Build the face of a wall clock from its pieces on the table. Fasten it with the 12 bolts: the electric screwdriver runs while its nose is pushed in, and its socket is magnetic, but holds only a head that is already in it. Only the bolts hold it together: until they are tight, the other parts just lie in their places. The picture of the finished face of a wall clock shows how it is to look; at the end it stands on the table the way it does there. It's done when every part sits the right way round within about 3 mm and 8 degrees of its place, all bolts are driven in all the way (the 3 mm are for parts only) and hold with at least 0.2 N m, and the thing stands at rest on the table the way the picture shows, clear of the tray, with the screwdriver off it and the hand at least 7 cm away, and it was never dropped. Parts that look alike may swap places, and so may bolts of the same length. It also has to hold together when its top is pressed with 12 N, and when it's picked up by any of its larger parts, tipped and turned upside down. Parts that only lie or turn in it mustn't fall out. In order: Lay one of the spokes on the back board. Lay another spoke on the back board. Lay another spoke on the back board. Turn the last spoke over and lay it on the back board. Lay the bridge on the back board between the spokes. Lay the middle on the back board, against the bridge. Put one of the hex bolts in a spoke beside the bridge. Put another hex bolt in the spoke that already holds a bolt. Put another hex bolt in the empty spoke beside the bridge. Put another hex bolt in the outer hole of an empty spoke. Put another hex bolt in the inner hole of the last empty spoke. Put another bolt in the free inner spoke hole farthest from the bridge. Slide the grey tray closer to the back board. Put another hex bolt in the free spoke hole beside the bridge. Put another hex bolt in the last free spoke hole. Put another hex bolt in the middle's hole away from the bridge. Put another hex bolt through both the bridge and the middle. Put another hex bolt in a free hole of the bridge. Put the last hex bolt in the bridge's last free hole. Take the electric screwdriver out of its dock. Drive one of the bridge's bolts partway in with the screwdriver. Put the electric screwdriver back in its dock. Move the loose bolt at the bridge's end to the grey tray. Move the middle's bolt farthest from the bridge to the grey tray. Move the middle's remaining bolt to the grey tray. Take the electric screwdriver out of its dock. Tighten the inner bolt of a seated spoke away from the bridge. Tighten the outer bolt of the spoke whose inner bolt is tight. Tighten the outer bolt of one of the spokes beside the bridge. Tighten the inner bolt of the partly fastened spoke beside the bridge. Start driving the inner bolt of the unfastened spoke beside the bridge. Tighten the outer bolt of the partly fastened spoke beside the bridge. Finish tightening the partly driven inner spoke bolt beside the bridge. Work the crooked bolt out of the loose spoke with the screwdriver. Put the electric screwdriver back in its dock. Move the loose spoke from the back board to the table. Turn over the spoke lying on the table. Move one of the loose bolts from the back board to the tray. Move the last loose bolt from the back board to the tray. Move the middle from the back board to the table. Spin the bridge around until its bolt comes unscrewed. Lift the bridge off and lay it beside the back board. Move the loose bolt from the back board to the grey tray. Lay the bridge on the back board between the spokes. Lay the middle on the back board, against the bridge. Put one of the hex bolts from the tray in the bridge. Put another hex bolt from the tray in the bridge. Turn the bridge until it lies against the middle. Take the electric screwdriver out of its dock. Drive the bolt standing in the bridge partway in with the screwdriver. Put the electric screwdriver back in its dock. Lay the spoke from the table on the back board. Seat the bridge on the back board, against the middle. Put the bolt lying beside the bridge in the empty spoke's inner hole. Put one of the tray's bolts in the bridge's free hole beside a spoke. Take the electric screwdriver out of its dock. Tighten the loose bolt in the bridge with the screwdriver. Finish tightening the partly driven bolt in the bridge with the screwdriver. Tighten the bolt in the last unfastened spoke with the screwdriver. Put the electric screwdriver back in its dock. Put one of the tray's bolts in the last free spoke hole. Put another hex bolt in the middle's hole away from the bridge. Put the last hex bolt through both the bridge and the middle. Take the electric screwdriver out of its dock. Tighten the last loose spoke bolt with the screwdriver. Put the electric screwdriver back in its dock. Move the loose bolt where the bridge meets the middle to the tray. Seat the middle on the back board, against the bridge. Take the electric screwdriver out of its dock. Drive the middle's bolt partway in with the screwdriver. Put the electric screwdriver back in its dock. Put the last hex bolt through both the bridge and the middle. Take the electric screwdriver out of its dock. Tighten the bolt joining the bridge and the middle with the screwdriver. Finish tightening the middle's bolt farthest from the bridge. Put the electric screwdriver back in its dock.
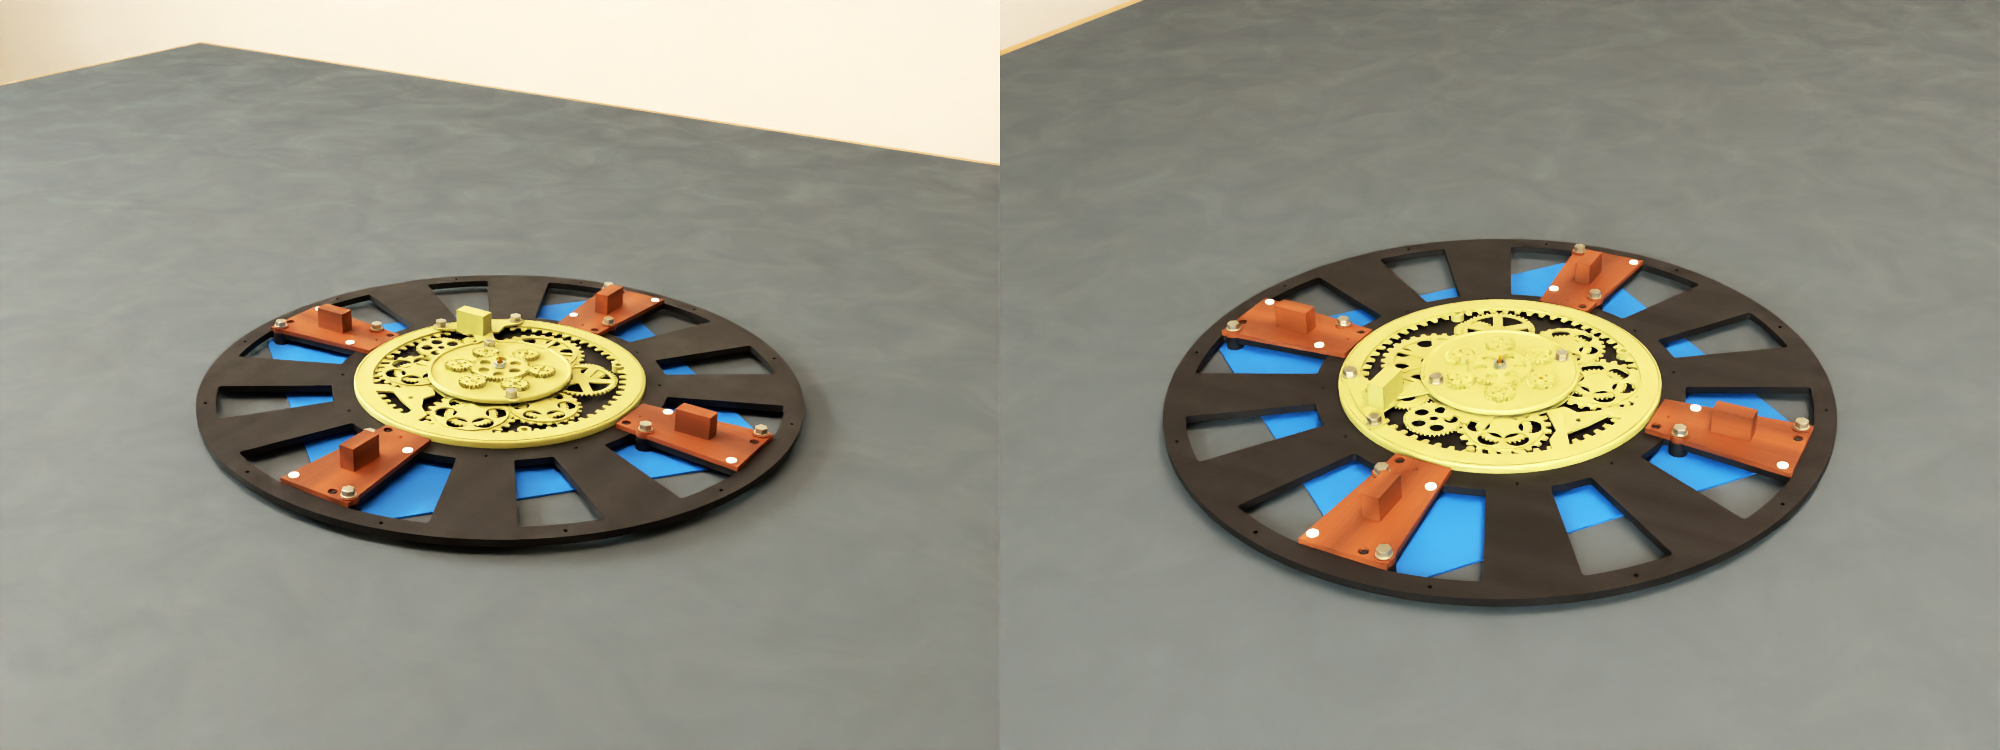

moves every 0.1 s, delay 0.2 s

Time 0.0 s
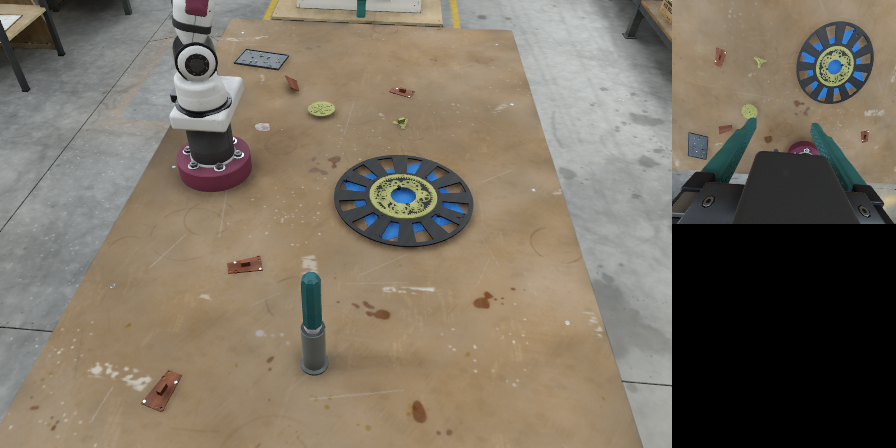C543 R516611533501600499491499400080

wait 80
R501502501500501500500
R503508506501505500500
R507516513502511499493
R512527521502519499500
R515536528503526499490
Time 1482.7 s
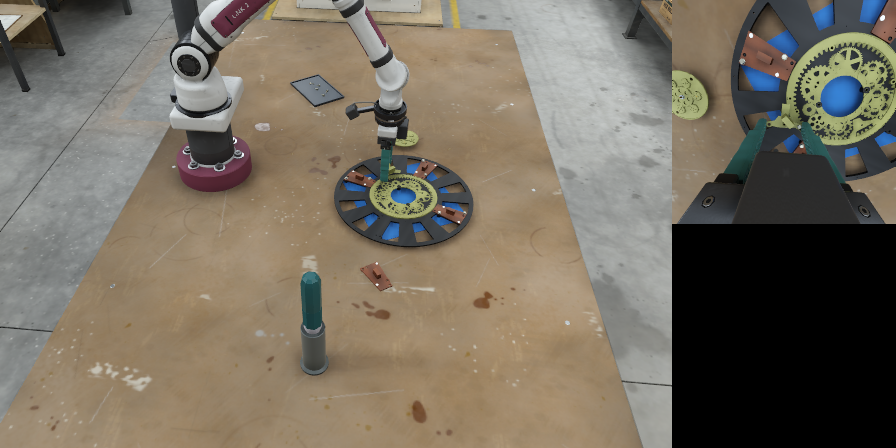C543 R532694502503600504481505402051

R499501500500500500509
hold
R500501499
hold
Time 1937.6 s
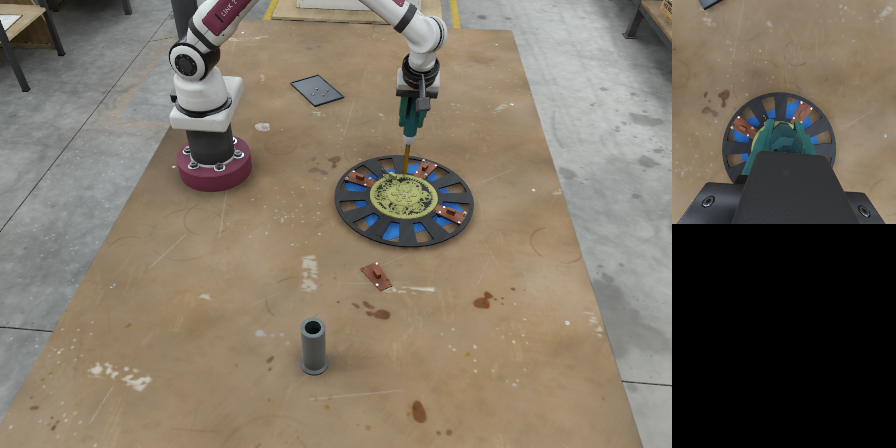C543 R544661502502594535600501491028

R498499501
hold
R499499501
hold
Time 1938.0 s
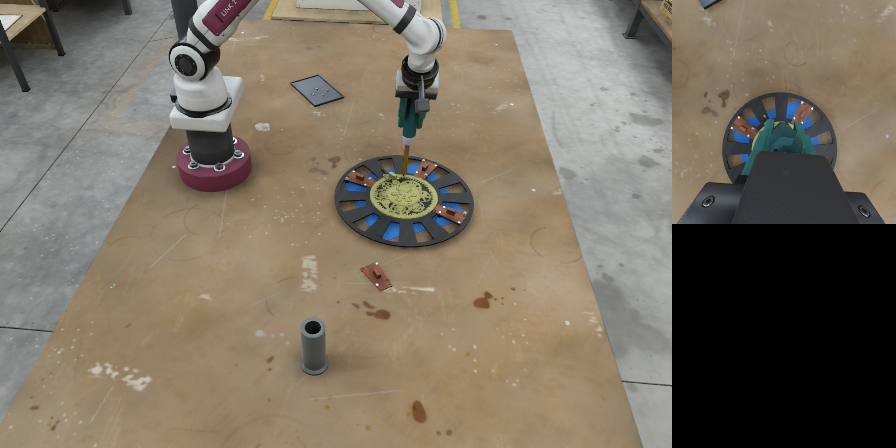C543 R543661502502594535600501491028

hold
R500499499
R501499499
hold
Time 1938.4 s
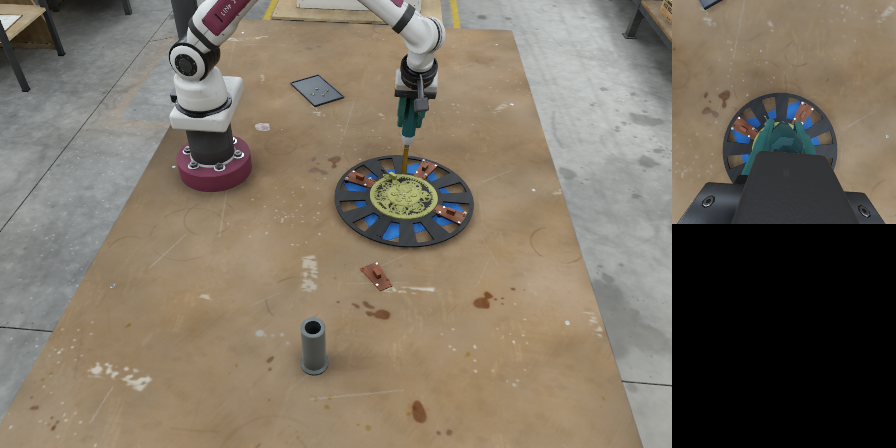C543 R543661502502594535600501491028

R500500500
R500501500
R500501500
R500501500
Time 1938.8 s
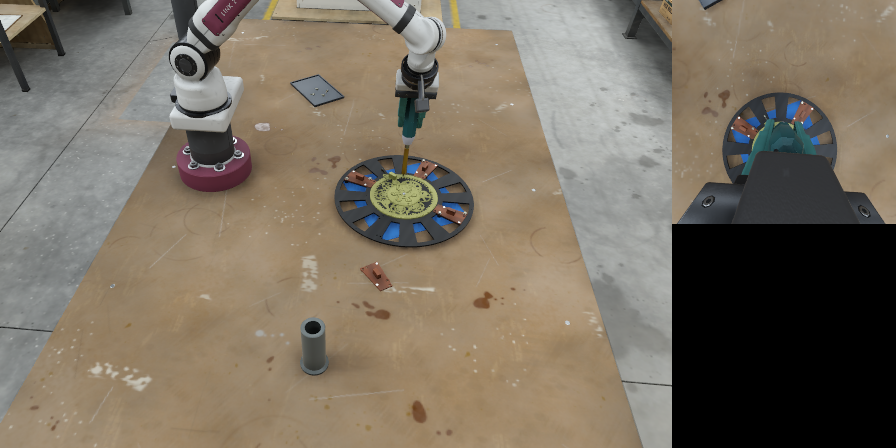C543 R543661502502594535600501491028

R500502500
hold
R500503500
hold
R500503500
R500503500
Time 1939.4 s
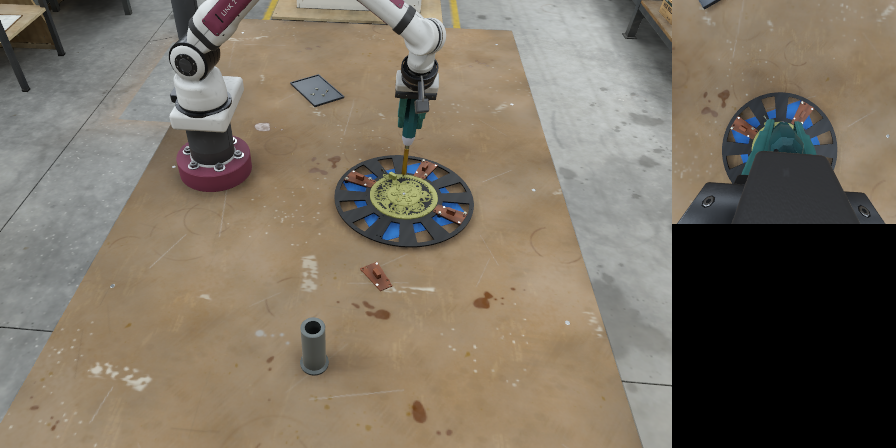C543 R543662502502594535600501491028

hold
R500503500
hold
R500503500
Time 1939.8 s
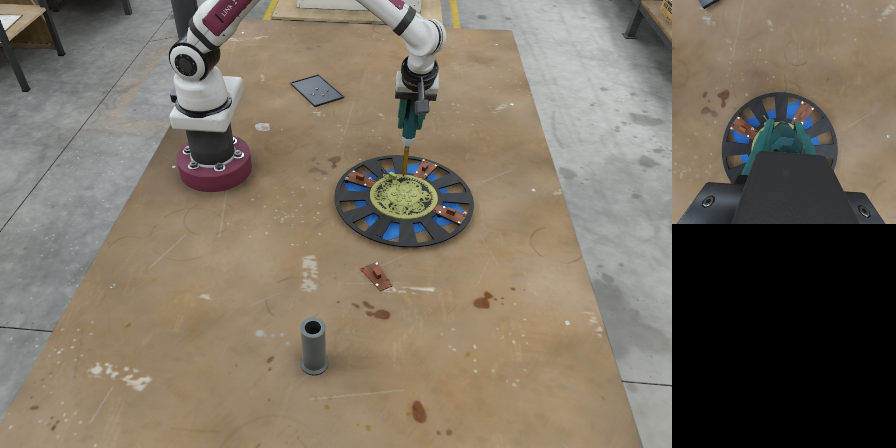C543 R543662502502594535600501491028

hold
R500503500
hold
R500503500
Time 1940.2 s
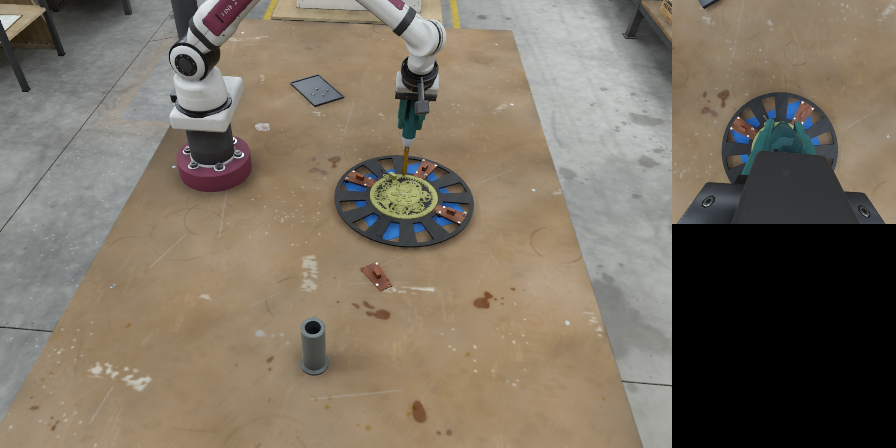C543 R543662502502594535600501491028

hold
R500504500
hold
hold
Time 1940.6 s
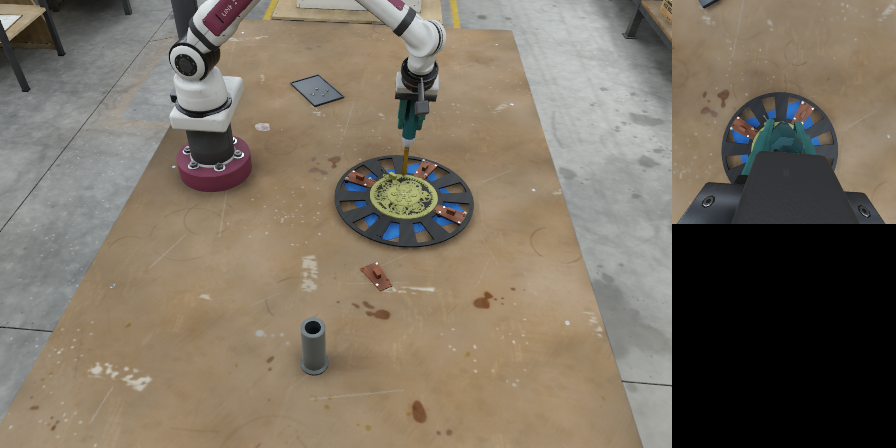C543 R543662502502594535600501491028

hold
hold
hold
hold
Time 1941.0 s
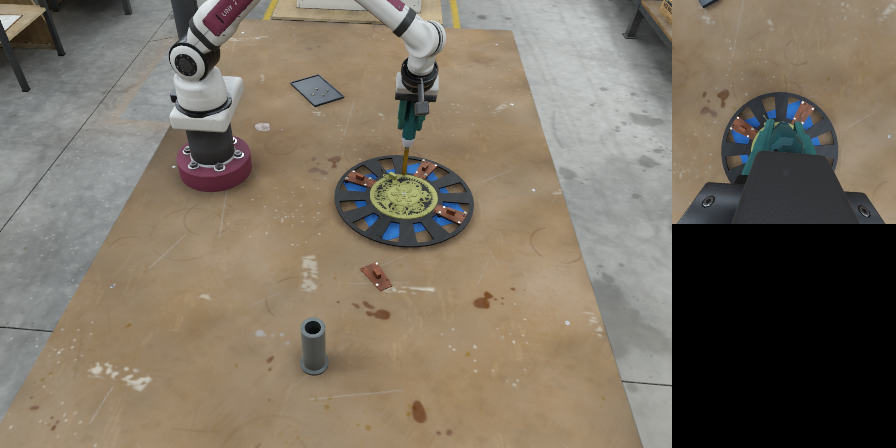C543 R543663502502594535600501491028

R500501500
R500499500
R500499500
R500499500
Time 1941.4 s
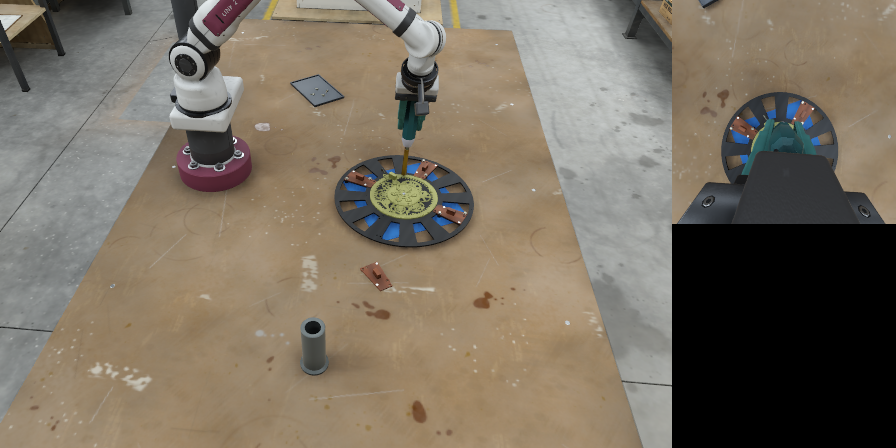C543 R543663502502594535600501491028

R500499500
hold
hold
hold
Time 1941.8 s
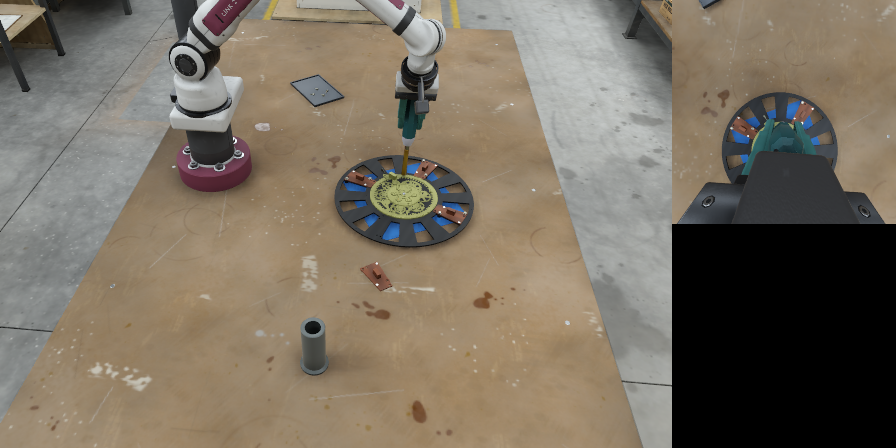C543 R543662502502594535600501491028

hold
hold
hold
hold
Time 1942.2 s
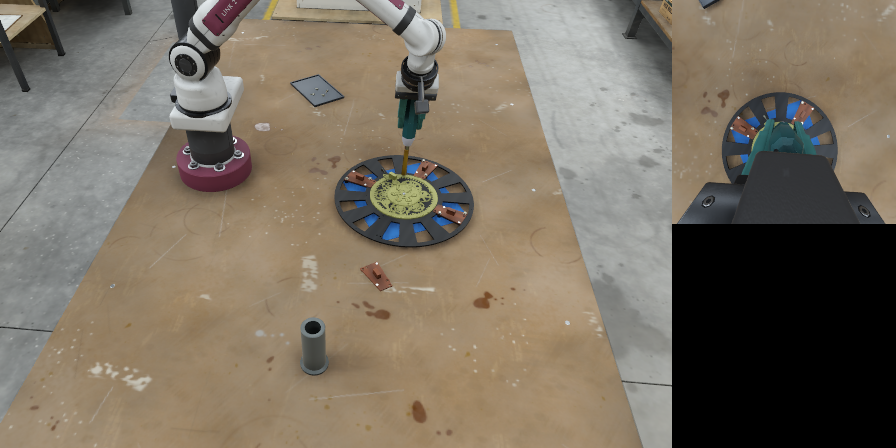C543 R543662502502594535600501491028

hold
hold
hold
hold
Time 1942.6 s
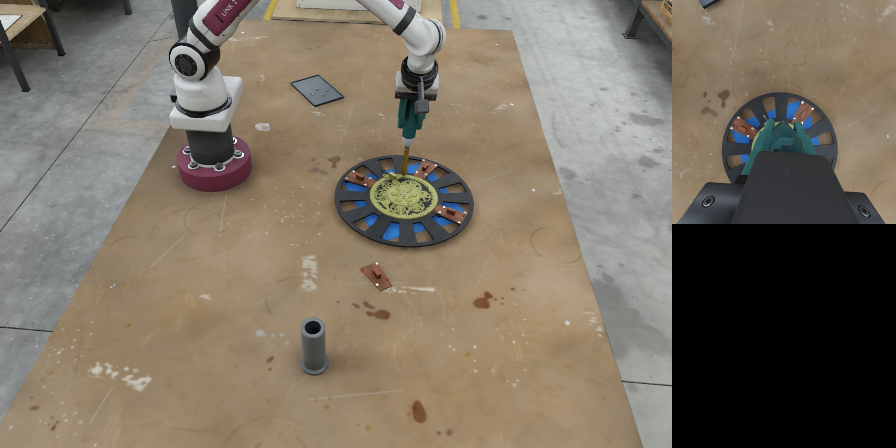C543 R543662502502594535600501491028

hold
hold
hold
hold
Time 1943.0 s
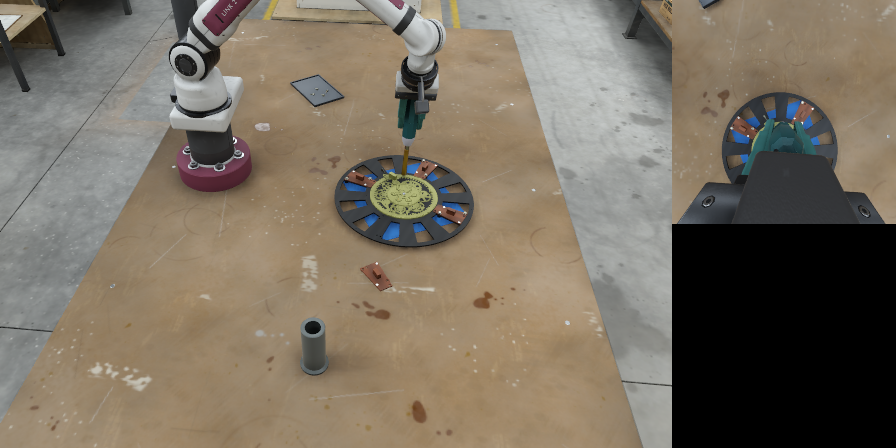C543 R543662502502594535600501491028

hold
hold
hold
hold
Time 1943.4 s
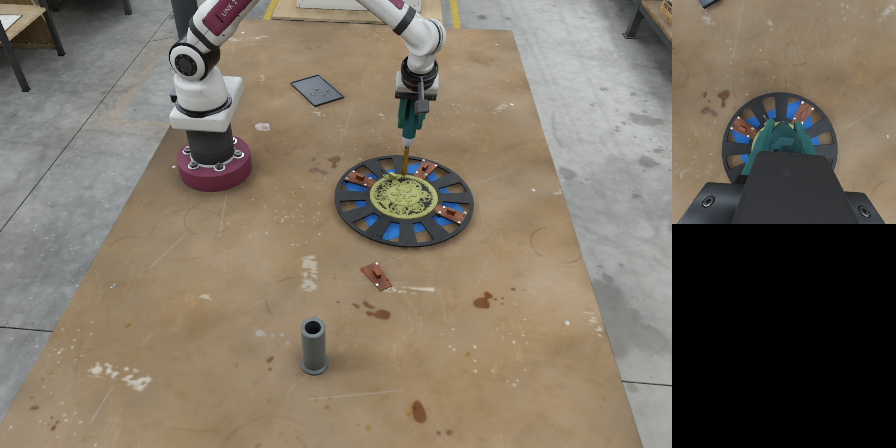C543 R543662502502594535600501491028

hold
hold
hold
hold
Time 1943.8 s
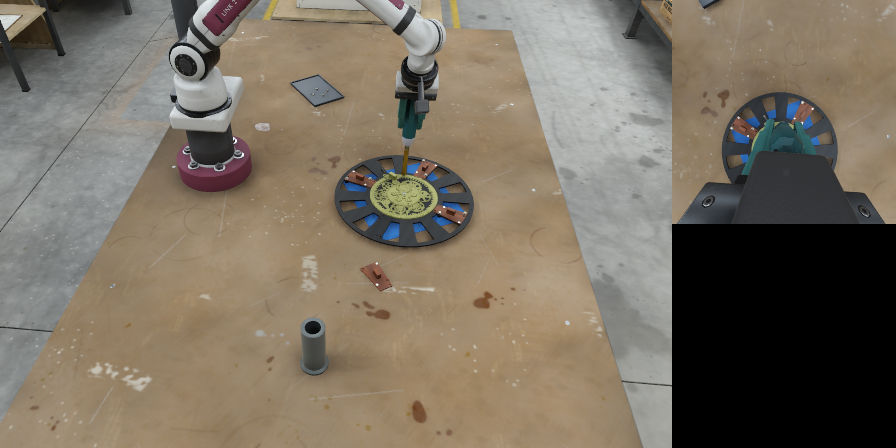C543 R543662502502594535600501491028

hold
hold
hold
hold
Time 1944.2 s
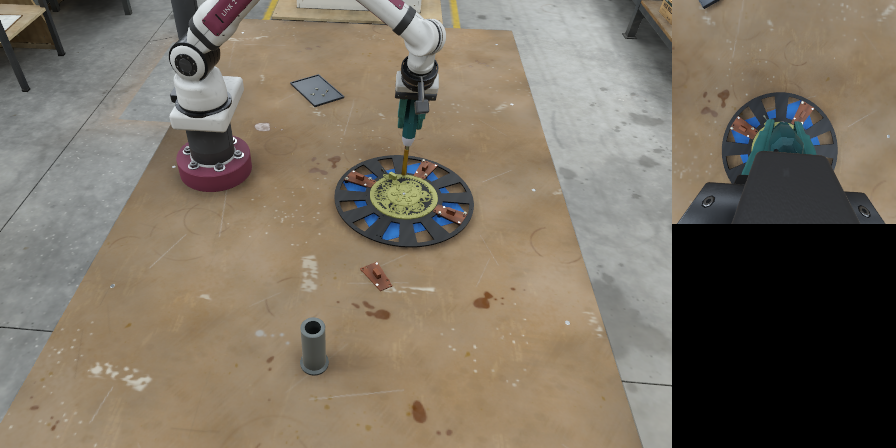C543 R543662502502594535600501491028

hold
hold
hold
hold
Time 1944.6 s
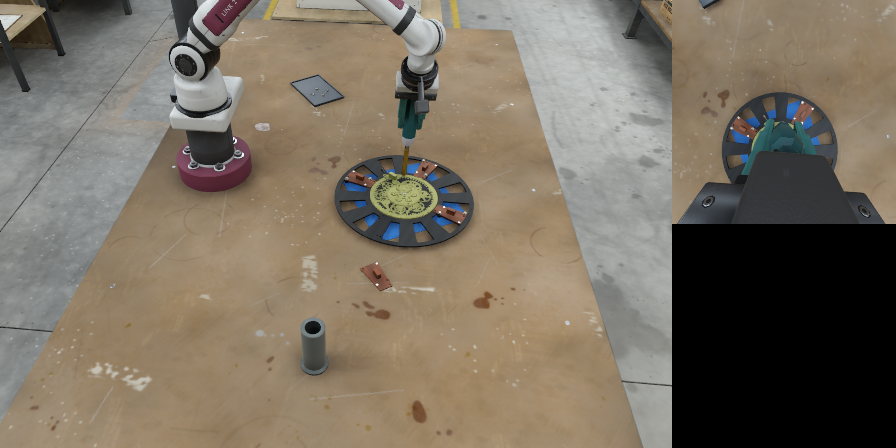C543 R543662502502594535600501491028

hold
hold
hold
hold
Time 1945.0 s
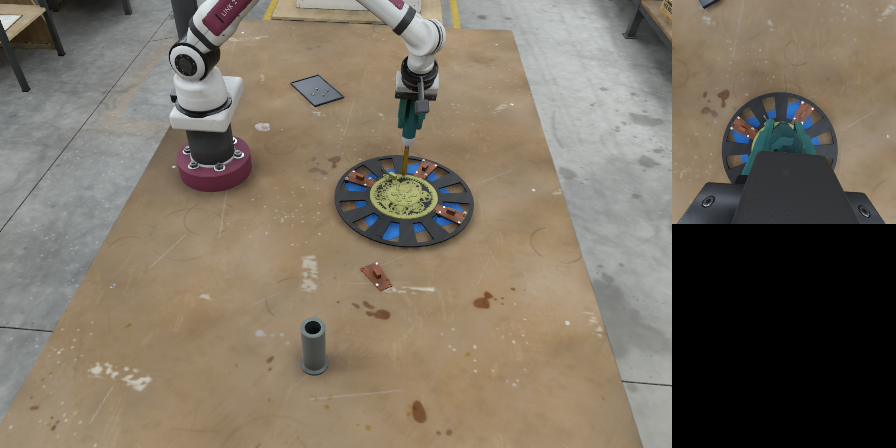C543 R543662502502594535600501491028

hold
hold
hold
hold
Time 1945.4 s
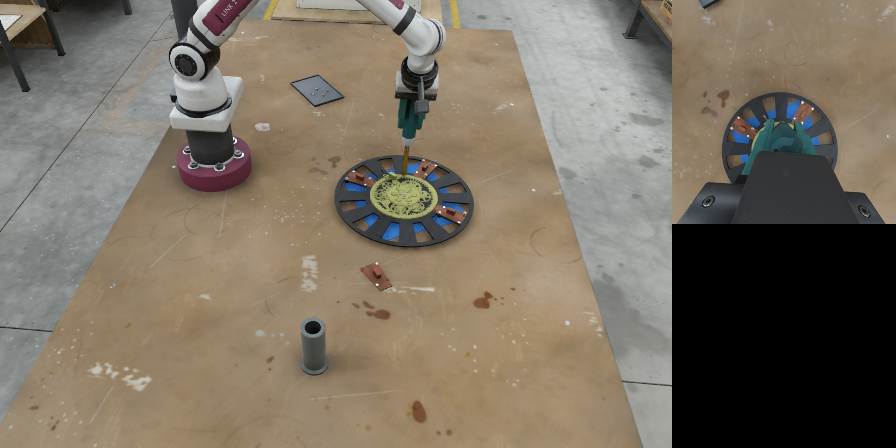C543 R543662502502594535600501491028

hold
hold
hold
hold
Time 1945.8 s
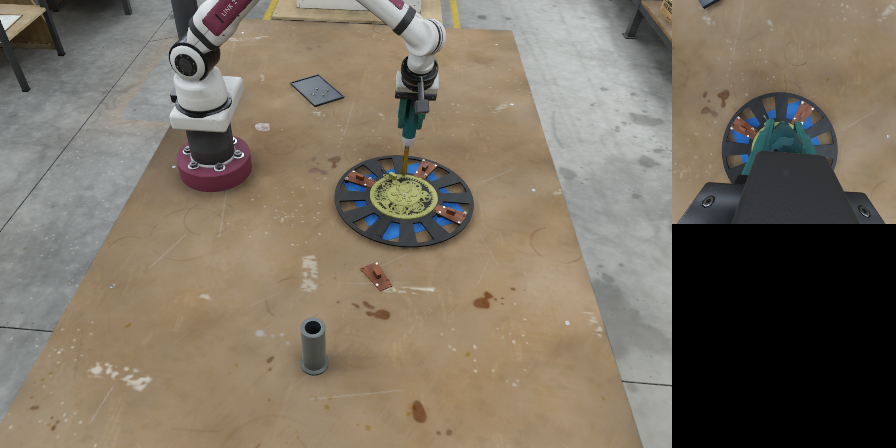C543 R543662502502594535600501491028

hold
hold
hold
hold
